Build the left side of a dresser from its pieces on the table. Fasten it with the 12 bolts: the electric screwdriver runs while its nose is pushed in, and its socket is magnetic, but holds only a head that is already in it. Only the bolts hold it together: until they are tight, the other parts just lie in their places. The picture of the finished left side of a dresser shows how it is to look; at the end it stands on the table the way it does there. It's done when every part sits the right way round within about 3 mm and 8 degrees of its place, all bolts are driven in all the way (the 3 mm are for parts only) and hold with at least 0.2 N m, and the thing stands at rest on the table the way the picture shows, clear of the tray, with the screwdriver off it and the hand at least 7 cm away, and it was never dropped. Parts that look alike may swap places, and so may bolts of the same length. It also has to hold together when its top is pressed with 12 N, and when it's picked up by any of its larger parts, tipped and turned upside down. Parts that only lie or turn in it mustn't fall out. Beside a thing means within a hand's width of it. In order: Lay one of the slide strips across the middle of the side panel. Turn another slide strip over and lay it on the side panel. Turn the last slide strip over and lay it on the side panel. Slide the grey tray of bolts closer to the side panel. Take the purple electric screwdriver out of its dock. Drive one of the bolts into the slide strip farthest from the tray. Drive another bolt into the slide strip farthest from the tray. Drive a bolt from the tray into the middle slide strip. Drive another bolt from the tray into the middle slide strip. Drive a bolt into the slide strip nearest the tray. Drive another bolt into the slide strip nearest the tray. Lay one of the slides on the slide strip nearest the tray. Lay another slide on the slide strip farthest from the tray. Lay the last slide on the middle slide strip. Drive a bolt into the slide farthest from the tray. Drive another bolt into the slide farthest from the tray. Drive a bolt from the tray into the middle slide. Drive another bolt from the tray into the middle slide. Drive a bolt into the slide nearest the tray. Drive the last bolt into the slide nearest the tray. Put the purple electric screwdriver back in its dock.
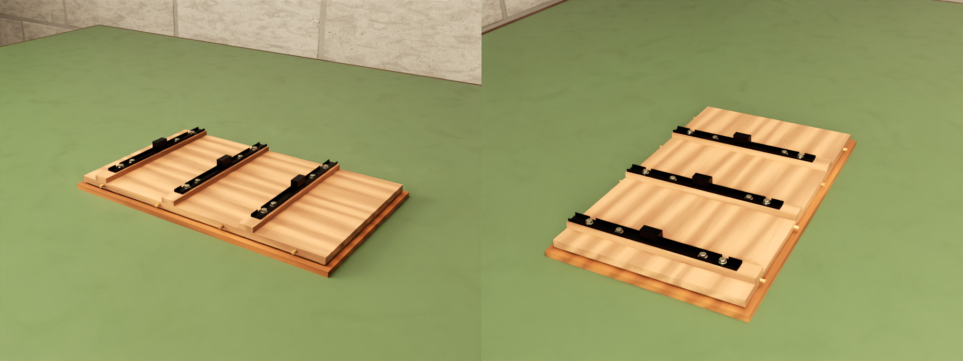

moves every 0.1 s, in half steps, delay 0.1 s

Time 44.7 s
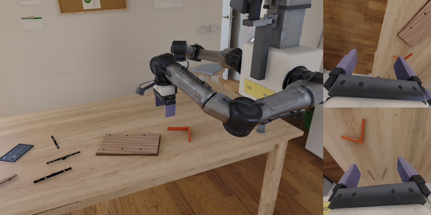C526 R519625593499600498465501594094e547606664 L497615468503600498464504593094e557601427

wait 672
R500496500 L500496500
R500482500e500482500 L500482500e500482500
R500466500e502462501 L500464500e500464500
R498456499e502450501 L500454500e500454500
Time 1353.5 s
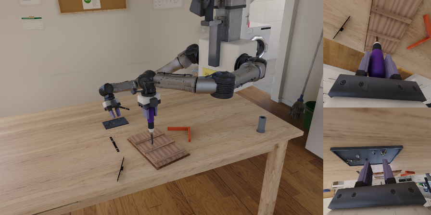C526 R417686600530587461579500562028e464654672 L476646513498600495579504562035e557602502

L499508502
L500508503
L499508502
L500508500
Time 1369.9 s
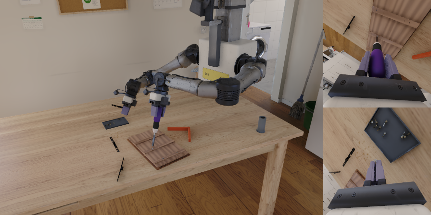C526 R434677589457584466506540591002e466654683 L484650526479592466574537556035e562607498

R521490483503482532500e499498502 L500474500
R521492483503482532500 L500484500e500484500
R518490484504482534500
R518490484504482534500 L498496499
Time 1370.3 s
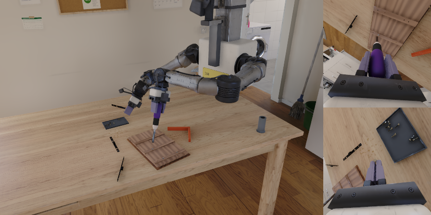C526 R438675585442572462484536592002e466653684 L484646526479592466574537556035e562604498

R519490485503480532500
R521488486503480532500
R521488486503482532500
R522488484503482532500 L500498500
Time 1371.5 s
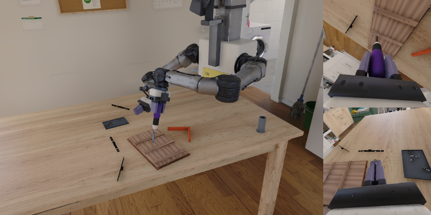C526 R452669576427525436434497575002e467657684 L484646526480592466574537556035e562604498

R524486483503480532500
R524490483504482534500
R526490482503482532500
R529488482503480532500
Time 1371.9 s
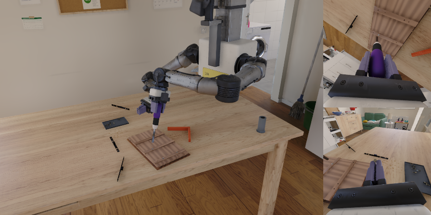C526 R457666572433509427427478565002e468657684 L484646526479592466574537556035e562604498

R528490484503480532500
R526492482503482532500e496496499
R526492482503482532500
R527490485503482532515
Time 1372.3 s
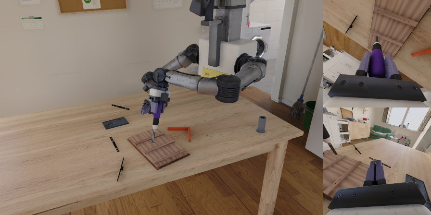C526 R462664569443495418426459554002e467657684 L484646526479592466574537556035e562604498

R524490488504484528506
R517492491503486522500
R511494493501490516500
R506498495501494508500
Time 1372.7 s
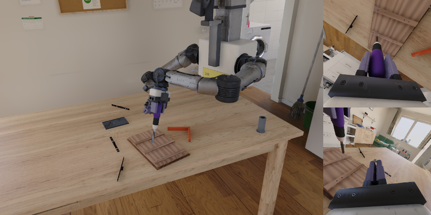C526 R466662567453488413430445545013e467656684 L484646526479592466574537556035e562604498

R504500498500498503497
hold
hold
hold
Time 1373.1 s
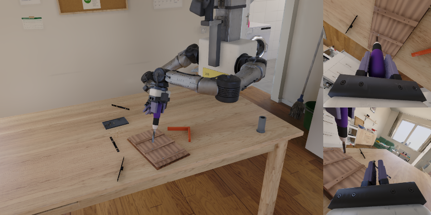C526 R466662566454487412430445545009e467656684 L484646526479592466574537556035e562604498

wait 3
R498500499500500500503
R498498499500500500503
R500498500500500500503
R500500500500500500503
R500500500500500500497
hold
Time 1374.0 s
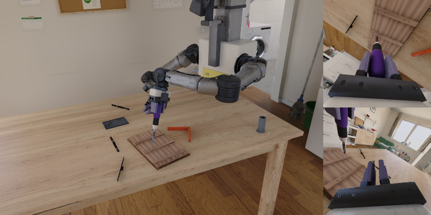C526 R466662566454487412430445545012e467656684 L484646526479592466574537556035e562604498

hold
hold
hold
hold
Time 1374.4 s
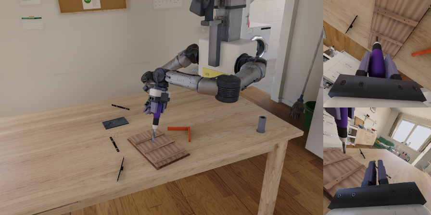C526 R466662566454487412430445545008e467656684 L484646526479592466574537556035e562604498

hold
hold
R500500500500500500503
R500500500500500500503
R500500500500500500503
R500500500500500500497
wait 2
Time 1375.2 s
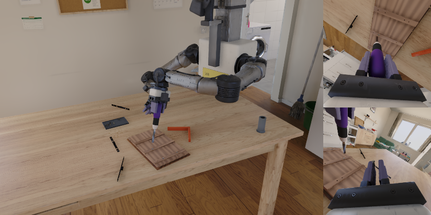C526 R466662566454487412430445545011e467656684 L484646526479592466574537556035e562604498

hold
hold
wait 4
R498500499500500500493
R498500499500500497500 L498492503500500497500
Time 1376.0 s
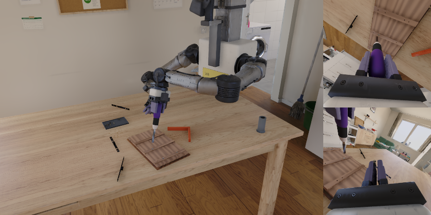C526 R466662566454487412430445545007e467656684 L484646526479592466574537556035e562604498

R501500498498500493500 L492480507502502494500
R503500500495500486500 L486462515506502492500
R504500498493498479500 L480442522510502487500
R504500498491498473500e501502498 L475424532514500483500
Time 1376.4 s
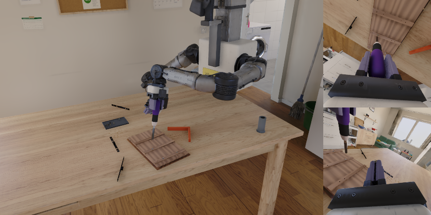C526 R467662566453489412425453546002e468657684 L482639529485594471577529556035e558601501

R502502497489498466500 L475412539518500481500e458446544
R504504498488498463500 L474408543519500485500e463430547
R507504498488496463500 L472406549520498490500e468430551
R507502498487498465500 L473414555518498494500e471434553
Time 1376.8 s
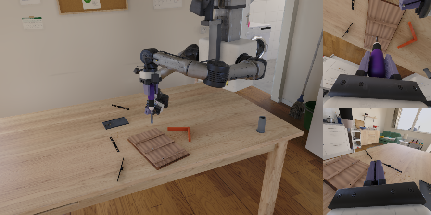C526 R469663565453494412415479547002e468659684 L476620538497599485579512560035e550588511

R504502498489498469500 L471428556517498498500
R506502499492498474500 L476448557513498500500e474468546
R504502501493498479500 L479472560510498500500
R503500500496498489500 L485490562
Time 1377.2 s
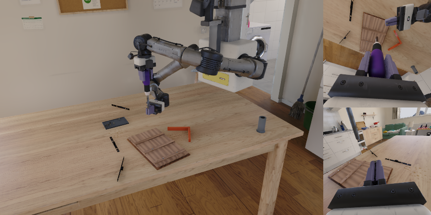C526 R470664565453498412412500547002e470661684 L471609551499600495579504562035e544580521

R500500500498500496500 L489504563
R500500500 L494508554
L498508542
L499506524
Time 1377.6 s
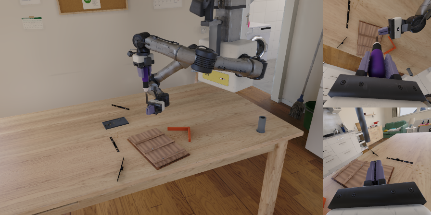C526 R470663565453498412412502547002e470661684 L469611563499600495578504562035e540581527

L500502510
L500500503
hold
hold
hold
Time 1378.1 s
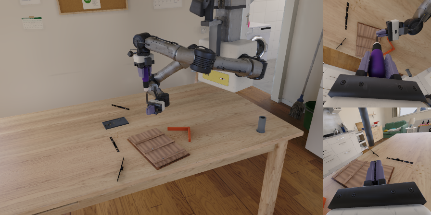C526 R470663565453498412412502547002e470661684 L469611564499600495578504562035e539581528

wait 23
L500504500
L499510502
L500518503e502504494
L503524502
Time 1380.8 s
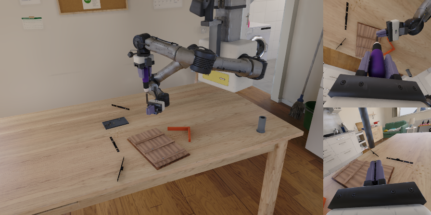C526 R470663565453498412412502547002e470661684 L469613564499600495578504562035e539582527

L503524500
L501522498
L498514499
L498510499
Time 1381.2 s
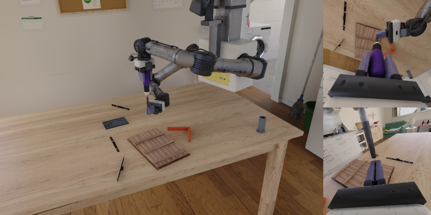C526 R470664565453498412412502547002e470661684 L470618564499600495578504562035e539585526

L500508500
L499506502
L499508502
L499510502
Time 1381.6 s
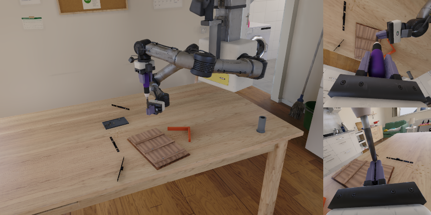C526 R470664565453498412412502547002e470661684 L470620564499600495578504562035e539585526

L500512500
L500512500
L500510500
hold
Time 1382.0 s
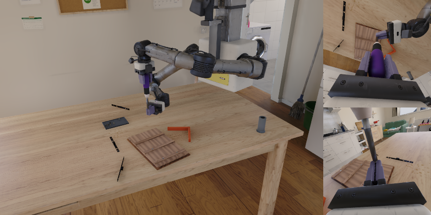C526 R470664565453498412412502547002e470661684 L470621565499600495578504562035e539586525

hold
hold
L500502500
L499496502
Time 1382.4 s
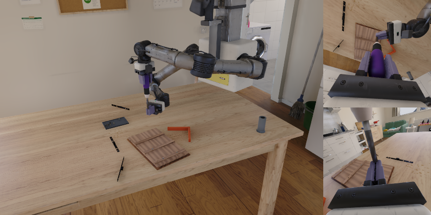C526 R470664565453498412412502547002e470661684 L470621565498600495578504562035e539586525

L499496502
hold
hold
hold
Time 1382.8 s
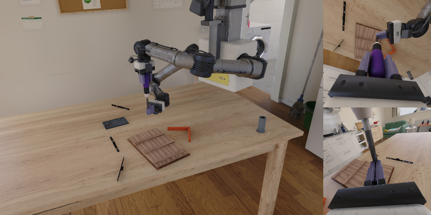C526 R470664565453498412412502547001e470661684 L470620565499600495578504562035e539585526

hold
hold
hold
L500502500
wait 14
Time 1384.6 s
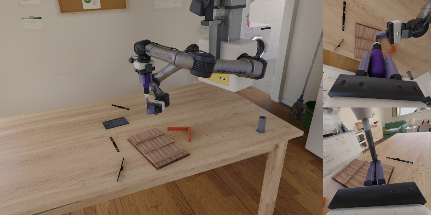C526 R470664565453498412412502547001e470661684 L470620565499600495578504562035e539586526

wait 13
R500498500500500500514 L500500500
R500498500500500500512 L500498500
L500496500
L500496500
hold
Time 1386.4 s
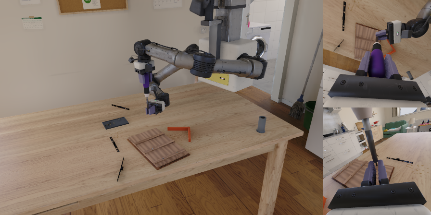C526 R470663565453498412412502547013e470660684 L470620565499600495578504562035e539586525

hold
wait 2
L500496500
L500492500
L501486498
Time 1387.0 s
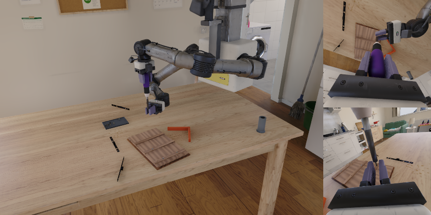C526 R470663565453498412412502547013e470660684 L470619565499600495578504562035e539585526

L501478496
L504476488
L514486475
R498500499498500499515 L524504460e527498462
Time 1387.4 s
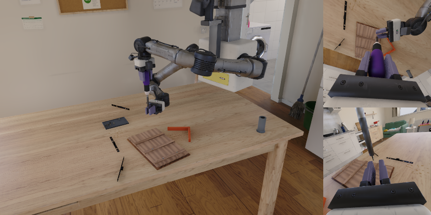C526 R470663565453498412412502547013e470660684 L471616562498600495578504562035e541584524

R494502501499502494500 L533524445
R490504503500504490500 L540540432
R484506505499508484500 L542552424
R477508507500512477500 L541554421
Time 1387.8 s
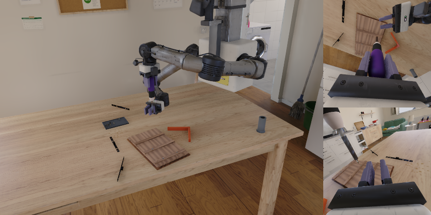C526 R468664566450501413414508550027e470661685 L479624548498600495578504562035e550588511

R471512511501516470500 L540552422e555530442
R469512514500516467500 L541550428
R469514514500516467500e494492501 L541550431501500498500
R470512512500518467500 L536548437
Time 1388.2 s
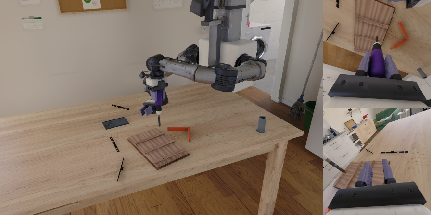C526 R463667568442514420424527559028e470660685 L488635532499600496578504562035e562595499

R469514511500518467500 L530544452
R471514511500516467500 L523536470
R470512512500516467500 L514524485
R470512512500518467500 L504512495
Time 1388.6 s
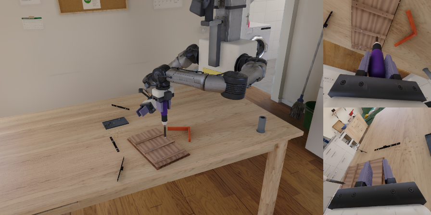C526 R457669571438529427441544568028e469659684 L493644525499600496579503562035e568600494

R472514514500518467500
R473514515499518466500e494490501
R472516516500516467500
R469514514500516467500
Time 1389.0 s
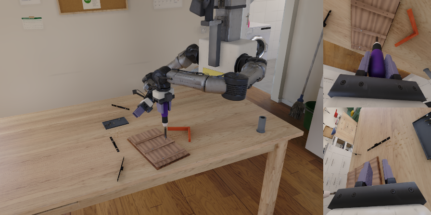C526 R451672574438544435463556574028e468658684 L493644525499600496578503562035e568601494

R471512511500518467500
R473512509500518467500
R473512509499516466500
R470512509499516466500
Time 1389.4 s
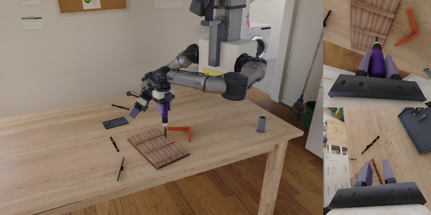C526 R445675576443559443488563577028e467657684 L493644525499600496578503562035e568601494

R472512514500516467500
R475512513500518467500
R475510513500518467500e492488497
R476510512500516467500
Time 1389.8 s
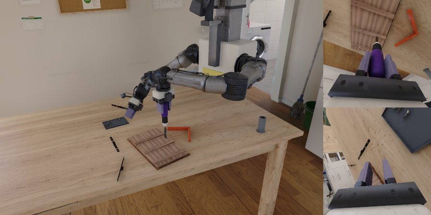C526 R439677578453572449514563577028e466655683 L493644525499600496578503562035e568601494

R475510513500516467500
R476514512500516467500
R477514510500516467500
R477512510499518466500
